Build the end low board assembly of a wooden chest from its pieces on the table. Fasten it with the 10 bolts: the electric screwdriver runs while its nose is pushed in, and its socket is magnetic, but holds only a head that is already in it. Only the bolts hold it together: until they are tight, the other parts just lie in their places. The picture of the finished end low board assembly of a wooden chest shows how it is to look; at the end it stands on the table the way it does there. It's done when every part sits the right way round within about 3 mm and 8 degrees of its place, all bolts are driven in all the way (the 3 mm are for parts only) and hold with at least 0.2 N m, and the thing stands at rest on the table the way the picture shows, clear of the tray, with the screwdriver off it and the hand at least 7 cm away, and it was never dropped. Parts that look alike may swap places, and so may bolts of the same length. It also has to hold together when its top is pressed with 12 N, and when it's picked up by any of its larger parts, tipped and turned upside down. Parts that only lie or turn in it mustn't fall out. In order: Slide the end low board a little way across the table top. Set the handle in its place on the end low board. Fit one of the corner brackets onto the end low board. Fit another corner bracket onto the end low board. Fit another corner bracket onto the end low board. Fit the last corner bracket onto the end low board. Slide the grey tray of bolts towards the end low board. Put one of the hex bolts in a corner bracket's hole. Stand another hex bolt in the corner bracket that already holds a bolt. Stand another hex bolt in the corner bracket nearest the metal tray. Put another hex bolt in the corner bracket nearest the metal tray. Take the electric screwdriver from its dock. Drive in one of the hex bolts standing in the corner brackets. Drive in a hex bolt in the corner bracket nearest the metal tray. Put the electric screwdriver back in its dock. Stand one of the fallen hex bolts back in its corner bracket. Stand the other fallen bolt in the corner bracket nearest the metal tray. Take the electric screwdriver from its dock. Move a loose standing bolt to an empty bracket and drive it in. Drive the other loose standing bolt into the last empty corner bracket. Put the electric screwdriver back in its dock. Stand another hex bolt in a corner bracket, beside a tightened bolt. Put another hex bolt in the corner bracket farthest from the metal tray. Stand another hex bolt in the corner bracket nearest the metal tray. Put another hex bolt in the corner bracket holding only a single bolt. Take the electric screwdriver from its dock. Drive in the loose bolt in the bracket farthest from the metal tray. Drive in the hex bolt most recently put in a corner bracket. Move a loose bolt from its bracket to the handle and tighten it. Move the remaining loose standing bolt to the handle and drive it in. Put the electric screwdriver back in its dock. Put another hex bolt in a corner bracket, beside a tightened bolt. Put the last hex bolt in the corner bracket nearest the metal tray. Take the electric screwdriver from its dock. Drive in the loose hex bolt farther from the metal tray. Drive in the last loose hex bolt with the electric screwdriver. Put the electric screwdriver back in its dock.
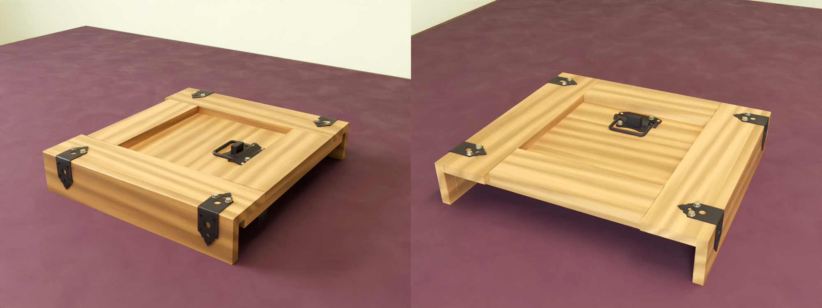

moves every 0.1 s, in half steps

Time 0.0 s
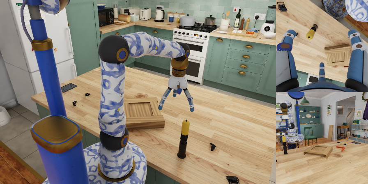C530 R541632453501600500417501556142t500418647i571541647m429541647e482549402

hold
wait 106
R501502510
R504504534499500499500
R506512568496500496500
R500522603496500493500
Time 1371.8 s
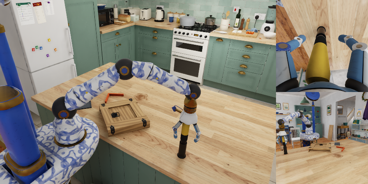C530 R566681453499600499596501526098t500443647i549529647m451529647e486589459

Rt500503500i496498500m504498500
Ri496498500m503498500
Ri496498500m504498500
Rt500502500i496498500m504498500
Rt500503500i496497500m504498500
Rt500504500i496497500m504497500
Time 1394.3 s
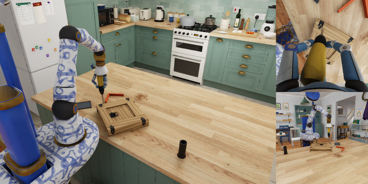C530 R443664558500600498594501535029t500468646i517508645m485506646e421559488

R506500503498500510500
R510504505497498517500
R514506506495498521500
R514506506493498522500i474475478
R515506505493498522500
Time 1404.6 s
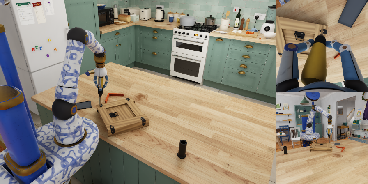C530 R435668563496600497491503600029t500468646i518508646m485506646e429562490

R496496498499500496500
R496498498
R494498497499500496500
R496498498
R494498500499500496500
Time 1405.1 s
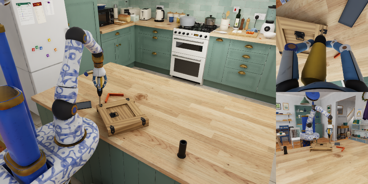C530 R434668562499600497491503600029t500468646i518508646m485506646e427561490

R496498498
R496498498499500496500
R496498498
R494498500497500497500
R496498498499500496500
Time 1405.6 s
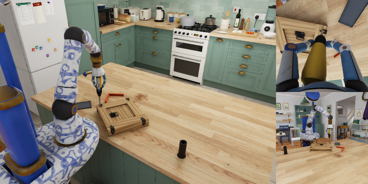C530 R433668562502600497491503600029t500468646i517508646m485506646e426561490

R494498497499500496500
R494498497
R496498498497500497500
R496498498499500496500
R494496500
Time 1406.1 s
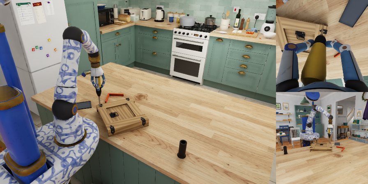C530 R432668562505600497491503600029t500468646i518508646m485506646e424561490

R496498498499500496500
R496498498
R496498498
R497498500499500499500
R499498499
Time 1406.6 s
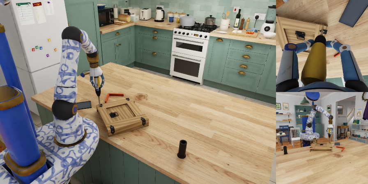C530 R431668562507600497491503600029t500468646i518508646m485506646e423561490

hold
hold
Re507502502
hold
R500500500
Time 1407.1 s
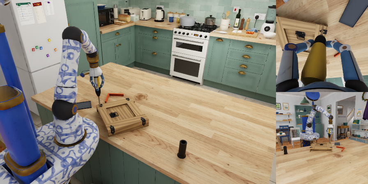C530 R431668562507600497491503600029t500468646i518508646m485506646e424561490

R499502499
R499504499
hold
Rm525476476
R501504499
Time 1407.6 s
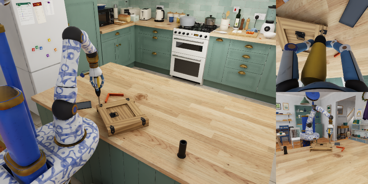C530 R431668562507600497491504600029t500468646i517508646m485506646e424561490

R500504500
hold
R499504499
R500504497
R503504497
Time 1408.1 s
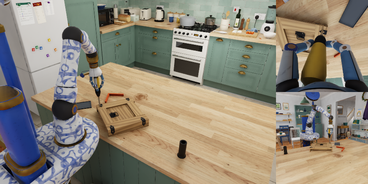C530 R431668562507600497491504600029t500468646i518508646m485506645e424561490

hold
hold
R503504500
hold
R501504501
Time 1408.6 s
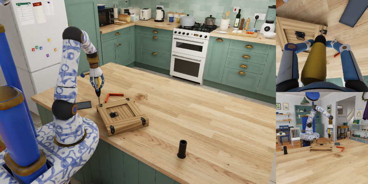C530 R431668562507600497491503600029t500468646i518508646m485506645e424561490

hold
R500504500
R499506499m524476477
R500504497
hold
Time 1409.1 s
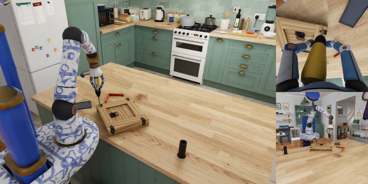C530 R431669562507600497491504600029t500468646i518508646m485506645e424561490

R501504499
R501506499
hold
hold
hold
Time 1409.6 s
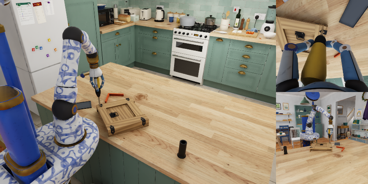C530 R431669562507600497491503600029t500468646i518508646m485506645e424561490

hold
hold
hold
hold
R501506499
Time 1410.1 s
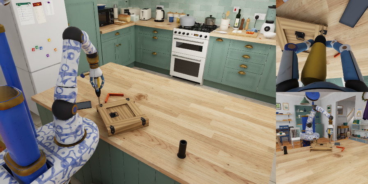C530 R431669562507600497491504600029t500468646i518508646m485506645e424561490

hold
hold
Ri469480478m520474478
Rm520474478
R500504500499500499500
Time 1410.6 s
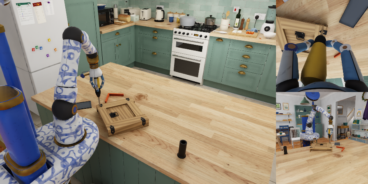C530 R431669562507600497491504600029t500468646i519508646m486507645e424561490

hold
R501504499
hold
hold
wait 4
Rm523475478
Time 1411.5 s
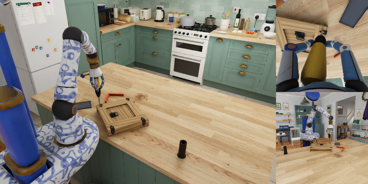C530 R431669562507600497491504600029t500468646i518508646m485506645e424561491

hold
hold
hold
hold
hold
hold
hold
Ri472477478
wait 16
Rm523476479
R501502499
R500498497
R499496499
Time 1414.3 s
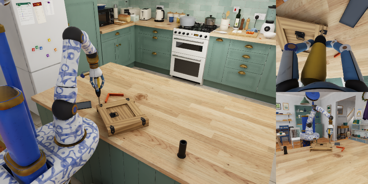C530 R431669562508600497491504600029t500468646i517508646m485506645e424561490

R499494499
R500490500
R501486499
R500480497
R499474499
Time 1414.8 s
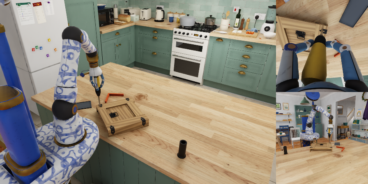C530 R431667562508600497491504600029t500468646i517508646m484506646e424560489

R500468500m524476478
R500456500
R500448497
R502448496i474476478m524477478
R512456489
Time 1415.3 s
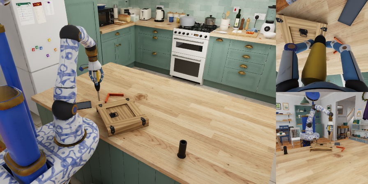C530 R431656561508600497491504600029t500468646i517508646m484506646e423558485

R534466474
R553478457
R569490445
R577496439
R585496435m525477478
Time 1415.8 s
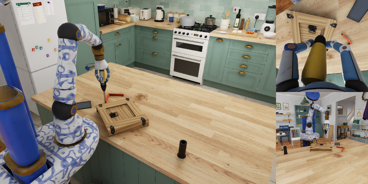C530 R445651550508600497491504600029t500468646i517508646m484506646e425554475

R585494432
R580494436
R571494445
R555496457
R538496467
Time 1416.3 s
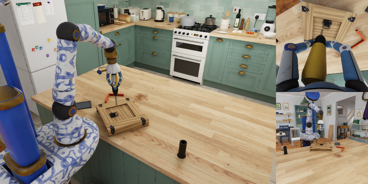C530 R465651535507600497491504600029t500468646i517508646m484506646e427552467

R518496484
Rm525478478
hold
Ri474475478
hold
hold
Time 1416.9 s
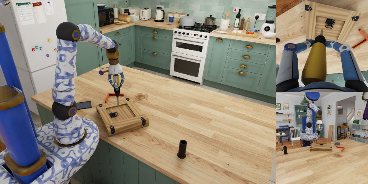C530 R467651533508600497491504600029t500468646i517508646m484506646e427551466

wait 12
Rm526478478
hold
hold
R501496499
R516496488500504500500
R535498473500510500500
R555496457500516500500m526479478
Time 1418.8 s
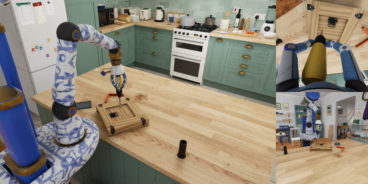C530 R473651529508600496496504600029t500468646i517508646m485506646e428551465

R570494443500520500500
R579496435500520500500
R583496431500522500500
R582498432500522500500
R582498432499522499500
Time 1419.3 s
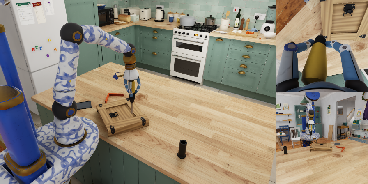C530 R495650512506600496515503599029t500468646i517508646m485506646e432552463

R582500432499522499500
R583502434500522500500
R582502435500522500500
R580500437499522499500
R580498436499522499500
